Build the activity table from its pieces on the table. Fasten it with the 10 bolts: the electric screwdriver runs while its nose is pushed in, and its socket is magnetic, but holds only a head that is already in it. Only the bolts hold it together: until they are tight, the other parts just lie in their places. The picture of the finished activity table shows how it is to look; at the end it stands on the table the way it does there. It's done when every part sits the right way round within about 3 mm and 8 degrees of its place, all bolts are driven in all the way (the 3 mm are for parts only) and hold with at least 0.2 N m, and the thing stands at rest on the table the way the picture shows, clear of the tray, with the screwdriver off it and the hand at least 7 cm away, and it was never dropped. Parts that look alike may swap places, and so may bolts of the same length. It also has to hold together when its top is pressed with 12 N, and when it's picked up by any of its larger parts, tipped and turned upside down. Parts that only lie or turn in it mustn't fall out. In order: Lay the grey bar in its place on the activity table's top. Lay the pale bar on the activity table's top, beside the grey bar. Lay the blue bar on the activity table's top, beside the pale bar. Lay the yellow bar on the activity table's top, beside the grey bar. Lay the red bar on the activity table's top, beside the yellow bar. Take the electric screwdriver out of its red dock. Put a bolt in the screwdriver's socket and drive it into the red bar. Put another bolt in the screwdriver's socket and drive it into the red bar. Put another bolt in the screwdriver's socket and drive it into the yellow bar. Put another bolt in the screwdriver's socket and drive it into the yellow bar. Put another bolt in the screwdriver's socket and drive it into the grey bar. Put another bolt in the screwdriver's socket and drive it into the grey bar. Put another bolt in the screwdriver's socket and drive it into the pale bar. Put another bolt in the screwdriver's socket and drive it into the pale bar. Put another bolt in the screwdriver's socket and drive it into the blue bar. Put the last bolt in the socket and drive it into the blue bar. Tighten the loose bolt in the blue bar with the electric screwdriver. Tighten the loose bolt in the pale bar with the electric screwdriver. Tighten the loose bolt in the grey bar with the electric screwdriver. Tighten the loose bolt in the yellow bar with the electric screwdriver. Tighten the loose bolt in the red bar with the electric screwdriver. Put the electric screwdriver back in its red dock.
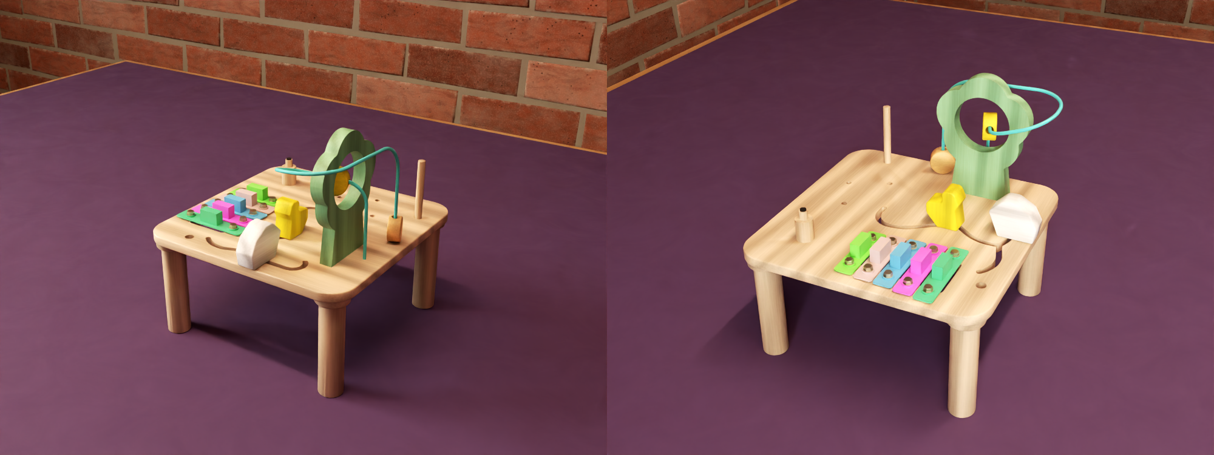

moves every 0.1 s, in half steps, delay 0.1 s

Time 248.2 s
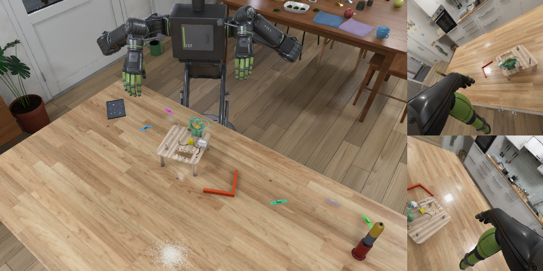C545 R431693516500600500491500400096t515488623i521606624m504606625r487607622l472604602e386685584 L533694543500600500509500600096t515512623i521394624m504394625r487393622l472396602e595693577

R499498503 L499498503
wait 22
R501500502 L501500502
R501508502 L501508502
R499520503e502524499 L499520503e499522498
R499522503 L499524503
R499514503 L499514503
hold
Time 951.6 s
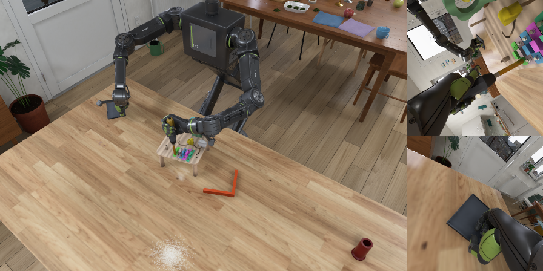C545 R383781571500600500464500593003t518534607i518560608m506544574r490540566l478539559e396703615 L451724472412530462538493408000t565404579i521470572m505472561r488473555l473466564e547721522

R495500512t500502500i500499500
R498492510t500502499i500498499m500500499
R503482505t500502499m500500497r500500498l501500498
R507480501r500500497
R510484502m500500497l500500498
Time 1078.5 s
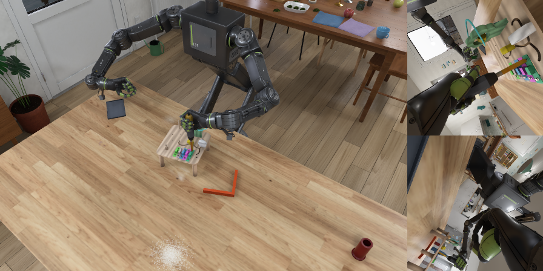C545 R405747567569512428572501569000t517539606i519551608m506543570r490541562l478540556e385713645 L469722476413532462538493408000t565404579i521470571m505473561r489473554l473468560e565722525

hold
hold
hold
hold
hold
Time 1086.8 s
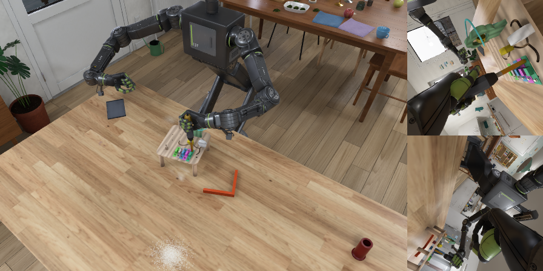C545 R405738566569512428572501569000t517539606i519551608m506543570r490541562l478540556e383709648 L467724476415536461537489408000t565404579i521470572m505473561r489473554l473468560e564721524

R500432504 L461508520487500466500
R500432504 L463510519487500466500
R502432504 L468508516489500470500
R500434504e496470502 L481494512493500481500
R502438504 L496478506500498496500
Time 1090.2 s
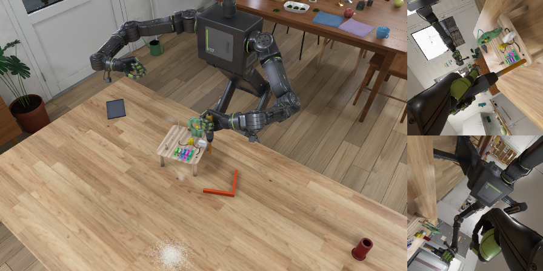C545 R428708550569512428572501569000t517539606i519551608m506543570r490541562l478540556e401697637 L491709459413531462538493408000t565404579i521470572m505473561r489473554l473468560e583717508

B500558501
B500561500
B500565500
L504498500 B500565500
B500567500
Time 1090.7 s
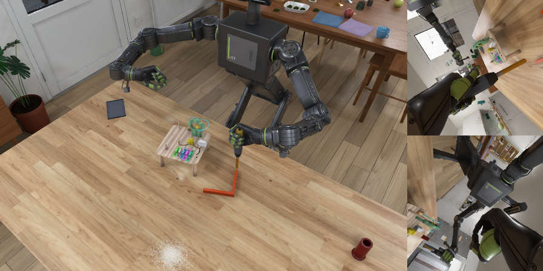C545 R454708530569512428572501569000t517539606i519551608m506543570r490541562l478540556e426697618 L518709439413531462538493408000t565404579i521470572m505473561r489473554l473468560e609717489

B501569500
B501570500
B500570501
B500568501
B500567500
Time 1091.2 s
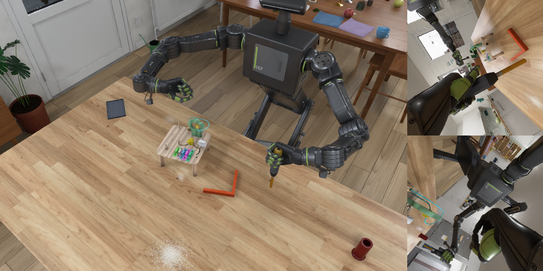C545 R484708507569512429572501570000t517539606i519551608m506543570r490541562l478540556e456697595 L547710416413531462538493408000t565404579i521470572m505473561r489473554l473468560e638717466

B500566500
B500564500
B500560500
B500557500
B500554500
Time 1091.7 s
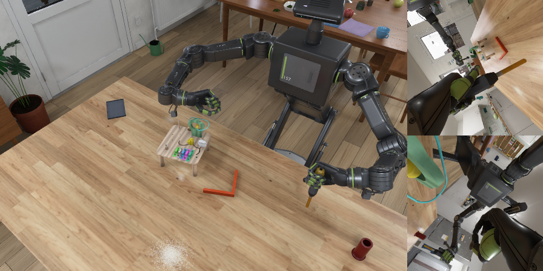C545 R512708486569512429572501570000t517539606i519551608m506543570r490541562l478540556e484697574 L575710396413531462538493408000t565404579i521470572m505473561r489473554l473468560e666717446

B500549500
B500545500
B500540500
B500535501
B500530500
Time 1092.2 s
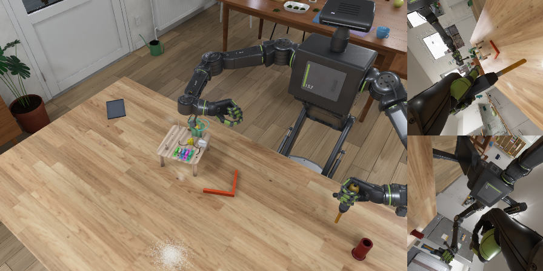C545 R531708472569512429572501570000t517539606i519551608m506543570r490541562l478540556e504697558 L595709381413531462538493408000t565404579i521470572m505473561r489473554l473468560e687717430

B500524500
B500518500
B500511500
B500505500
hold
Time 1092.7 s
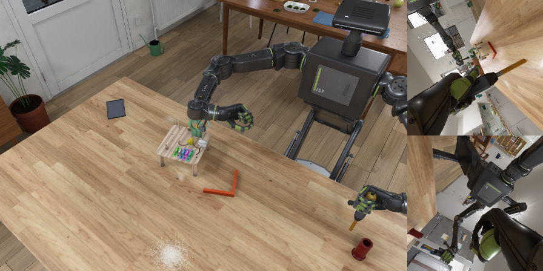C545 R540708465569512429572501570000t517539606i519551608m506543570r490541562l478540556e514697551 L603709375413531462538493408000t565404579i521470572m505473561r489473554l473468560e697717423

hold
hold
hold
hold
hold
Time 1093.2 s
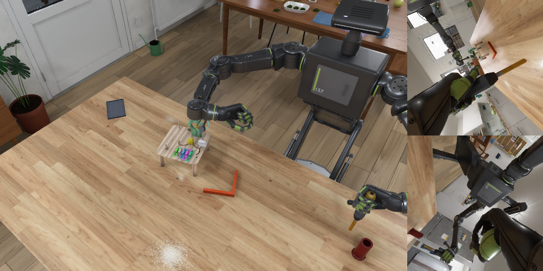C545 R539708466569512429572501570000t517539606i519551608m506543570r490541562l478540556e514697551 L603709375413531461538493408000t565404579i521470572m505473561r489473554l473468560e697717423

hold
hold
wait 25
R501496502496498504500 L507486501500494500500
R501492502489496510500 L517474498500488500500
R501486502483492515500 L543492496499482498500
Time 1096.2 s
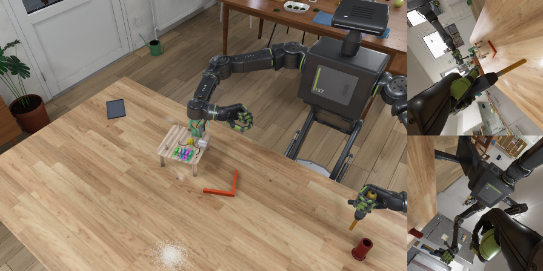C545 R539708465569512429571504570000t517539606i519551608m506543570r490541562l478540556e514697551 L604708375414531459541493409000t565404579i521470572m505473561r489473554l473468560e698717423

R501484502476490519500 L568524493502480499500
R501482502473490522500 L579544487502480499500
R501480502473488522500 L573544485500480500500
R501480502473486522500 L549540491500482500500
R498482501473486522500 L523536497500488500500e530506520
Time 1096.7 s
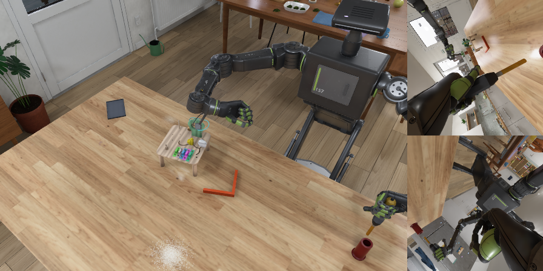C545 R539704466574510434561533573000t517539606i519551608m506543570r490541562l478540556e514694549 L621716371423531444557493418000t565404579i521470572m505473561r489473554l473468560e714719430

R499484503474484520500 L505522502499494498500
R499488503474484520500 L502508504
R502496504474482520500
R503504505472482521500 L502496504502500499500
R504510507474482520500
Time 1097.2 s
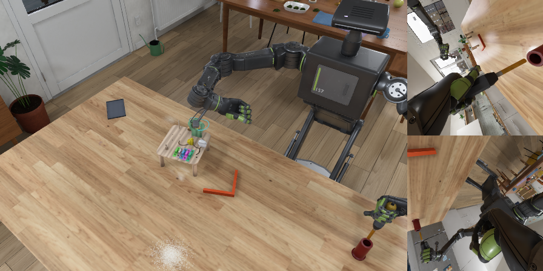C545 R540701466582509444540560569000t517539606i519551608m506543570r490541562l478540556e515691546 L623721370426531441560493421000t565404579i521470572m505473561r489473554l473468560e719720433

R505512509476482519500
R505512509474480520500
R505510509474478520500
R504510507476478519500
R504512507476478519500e501492497
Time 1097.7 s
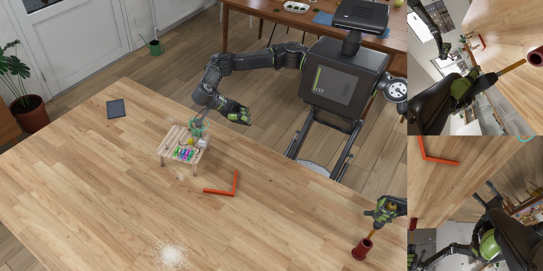C545 R541705468590513457515581557000t517539606i519551608m506543570r490541562l478540556e515691546 L623721370426531441560493421000t565404579i521470572m505473561r489473554l473468560e719720433

R504512507478478518500 Le499500498
R504512507478476518500e501496497
R507514505478476518500 Le498508496
R506504504477476516500e501490497 L501488502
R505512506479474517500 Le499506498
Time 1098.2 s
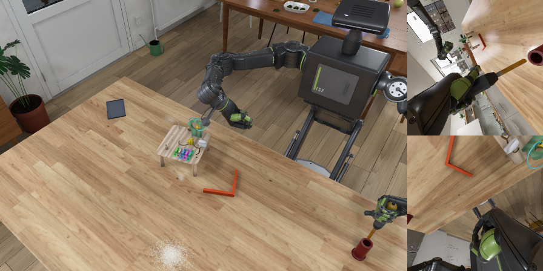C545 R542709470594521474490592539000t517539606i519551608m506543570r490541562l478540556e515690546 L623721370426531441560493421000t565404579i521470572m505473561r489473554l473468560e719719433

R504506504478474518500e500494496
R505514506481474516500
R508504507479474515500
R508510507481472516500
R505510506481472516500
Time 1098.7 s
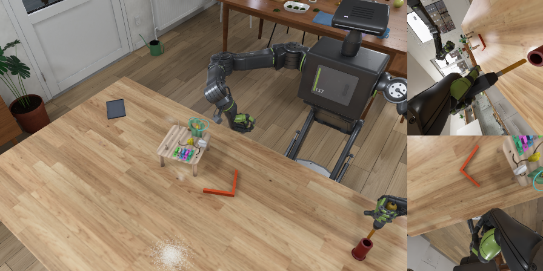C545 R544713471594532493469594515000t517539606i519551608m506543570r490541562l478540556e515690546 L623720370426531441560493421000t565404579i521470572m505473561r489473554l473468560e719720433

R505510506481472516500
R506510508481472516500
R508510507483470515500
R505510506483470515500
R507510505483470515500
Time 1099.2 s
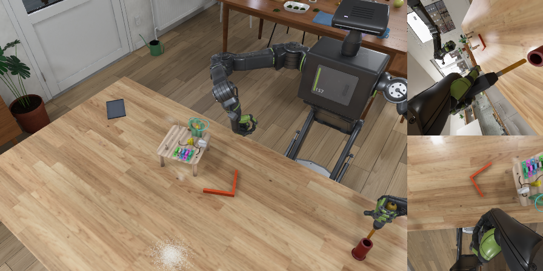C545 R545716473588546512455589490000t517539606i519551608m506543570r490541562l478540556e515690545 L623720370426531441560493421000t565404579i521470572m505473561r489473554l473468560e719720433

R507510505485470514500
R508510507486470516500
R508510507486470516500
R508510507486468516500
R507510510488468515500
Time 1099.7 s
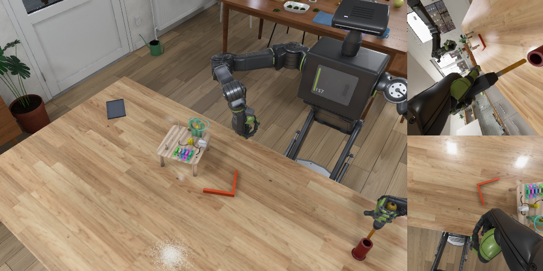C545 R547720475574561528450578464000t517539606i519551608m506543570r490541562l478540556e515690545 L623720370426531441560493421000t565404579i521470572m505473561r489473554l473468560e719720433

R507510510488468515500e500494500
R506512508488468515500
R508510507489468514500
R509512509491470513500
R508510507490468516500
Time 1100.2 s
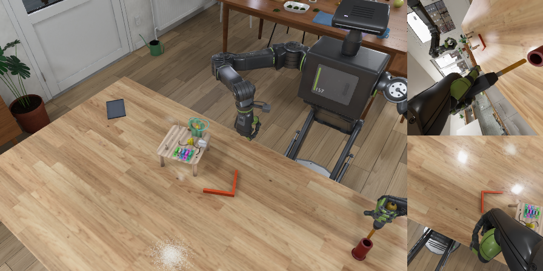C545 R548724477554574541454566441000t517539606i519551608m506543570r490541562l478540556e515690545 L623720370426531441560493421000t565404579i521470572m505473561r489473554l473468560e719720433

R508510507490468516500
R508510507490466516500
R509512509492466515500
R509512509494470514500
R507510510494472514500
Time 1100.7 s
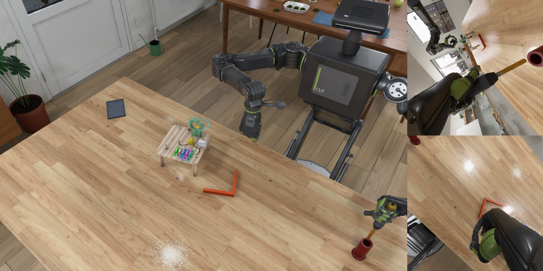C545 R549728478529583547466555424000t517539606i519551608m506543570r490541562l478540556e515690544 L623720370426531441560493421000t565404579i521470572m505473561r489473554l473468560e719720433

R506506508495476512500
R506504508496484506500
R503502505497492504500
R500500504
hold
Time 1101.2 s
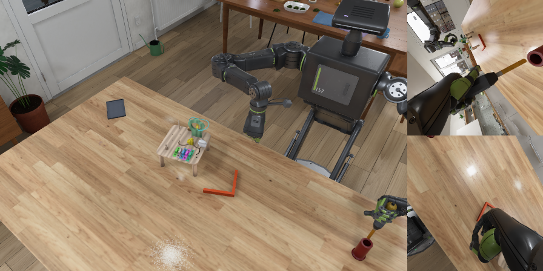C545 R550730479514587548475550417000t517539606i519551608m506543570r490541562l478540556e515690544 L623720370426531441560493421000t565404579i521470572m505473561r489473554l473468560e719720433

R499498503500500500500
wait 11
L500506500
L501522493500498500500
L501538493
L501550497
L501556502
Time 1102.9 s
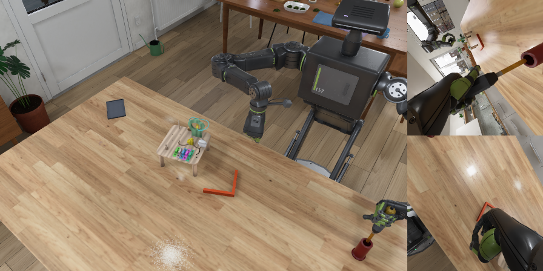C545 R550730479514587548475550417000t517539606i519551608m506543570r490541562l478540556e515690544 L623725369426531440561493421000t565404579i521470572m505473561r489473554l473468560e718722433

L499556503
L500550504
L500542504
L500526504e499508503
L500510504
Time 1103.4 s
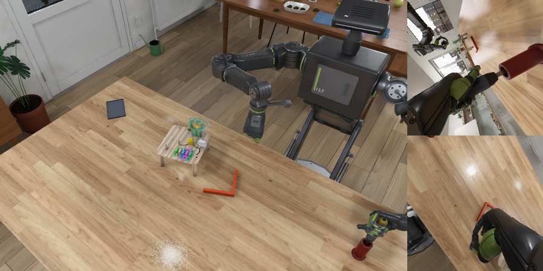C545 R550730479514587548475550417000t517539606i519551608m506543570r490541562l478540556e515690544 L623740369426531440561494421000t565404579i521470572m505473561r489473554l473468560e716729437

hold
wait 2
L499496503
L499498503
L499502503
L499506503
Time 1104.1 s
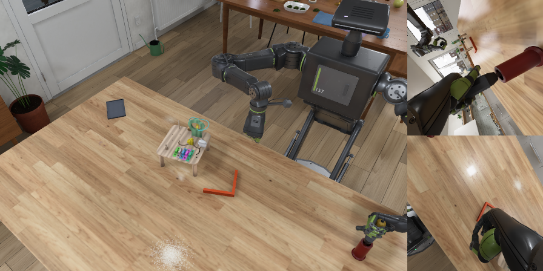C545 R550730479514587548475550417000t517539606i519551608m506543570r490541562l478540556e515691544 L623742369426531440561493421000t565404579i521470572m505473561r489473554l473468560e716729437

L499506503
L499506503
L501508502
L501510502
L502508504
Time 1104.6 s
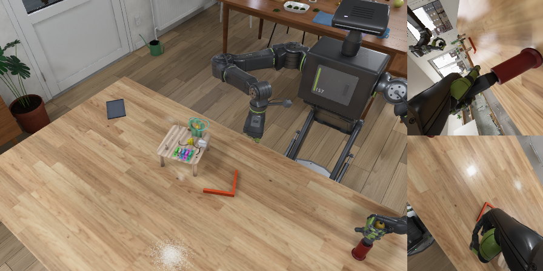C545 R550730479514587548475550417000t517539606i519551608m506543570r490541562l478540556e515691544 L623745369426531440561493421000t565404579i521470572m505473561r489473554l473468560e716730437

L500508504
L498510505
L499496503
L499496503
hold
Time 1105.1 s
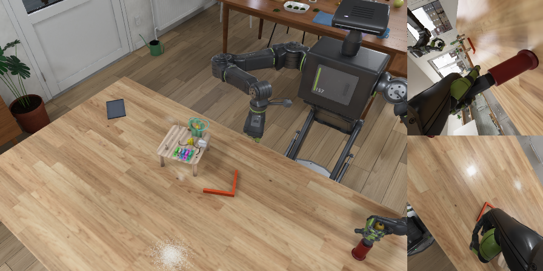C545 R550730479514587548475550417000t517539606i519551608m506543570r490541562l478540556e515691544 L623747368426531440561493421000t565404579i521470572m505473561r489473554l473468560e715731437

L500496504
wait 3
Li500500495m500499495
Li500496505m500497508r500498508l500497505
Li500479523m500483532r500487532l498486520
Li501459531m500457547r499463547l496468529
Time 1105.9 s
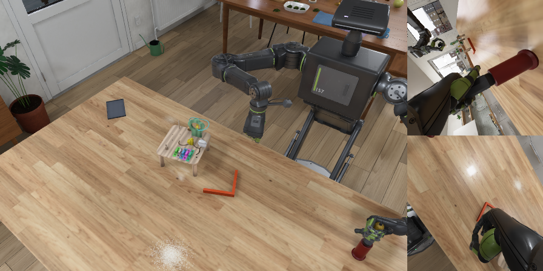C545 R550730479514587548475550417000t517539606i519551608m506543570r490541562l478540556e515691544 L623747368426531440561493421000t565404579i521470572m505473561r489473555l473468561e715731437

Li502454524m499450539r498449540l496469522
L497498504i502466511m500457519r498464518l496476510
Li501486503m500479505r499483505l498491502
Li500496501r499494501l499497501
hold
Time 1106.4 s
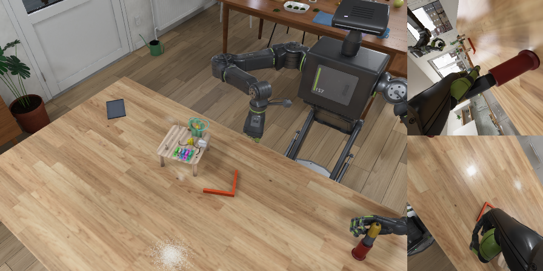C545 R550730479514587548475550417000t517539606i519551608m506543570r490541562l478540556e515691544 L623746369426531440561493421000t565404580i523419605m505417611r487425604l468432591e715731437

hold
hold
L495496516
L488496533
L485496550
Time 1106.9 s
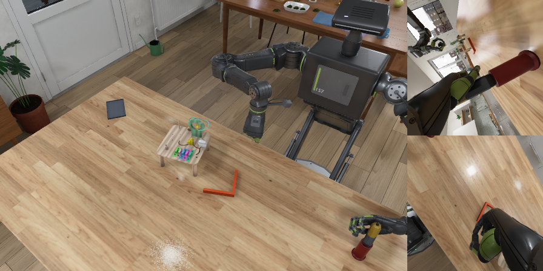C545 R550730479514587548475550417000t517539606i519551608m506543570r490541562l478540556e515691544 L622746370426532440561494421000t564404580i523419605m505416611r486422605l468432591e716731438

L483494560
L481484561
L483474556
L487472545e521482503
L488474535
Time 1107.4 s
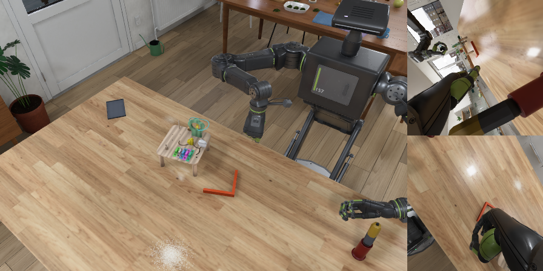C545 R550730479514587548475550417000t517539606i519551608m506543570r490541562l478540556e515691544 L618744384426532440561493421000t564404580i523419605m505416611r486422605l468432591e722730442

L492484520
L497494508
hold
hold
hold
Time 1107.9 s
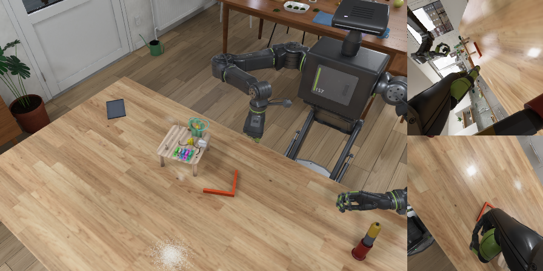C545 R550730479514587548475550417000t517539606i519551608m506543570r490541562l478540556e515691544 L616741388426532440561493421000t564404580i523419605m505416611r486422605l468432591e725728442

hold
hold
hold
hold
hold
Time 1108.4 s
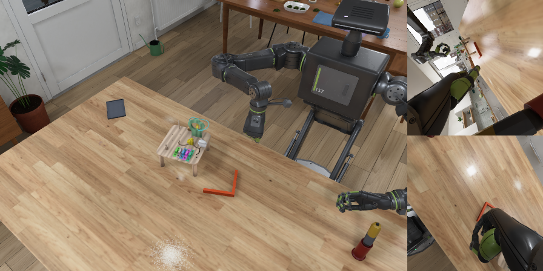C545 R550730479514587548475550417000t517539606i519551608m506543570r490541562l478540556e515691544 L616741388426532440561493421000t564404580i523419605m505416611r486422605l468432591e725728442

done
